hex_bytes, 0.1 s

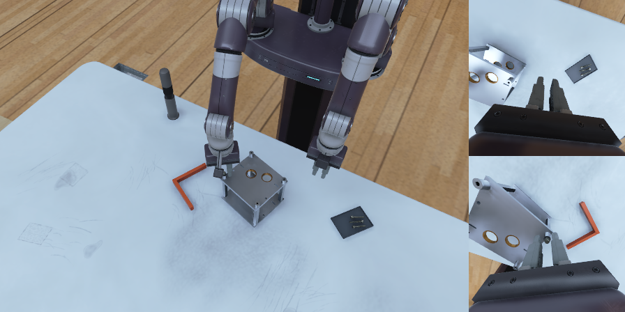R -36 942 612, 3 100 2, -99 3 -12, 22. L 248 906 590, 0 100 1, 90 1 -43, 16. Base. Camera 1863, 0 81 58, 100 0 0

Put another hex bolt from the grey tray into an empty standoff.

8077FB79E800800800C4D800800800800800800D4F800800800
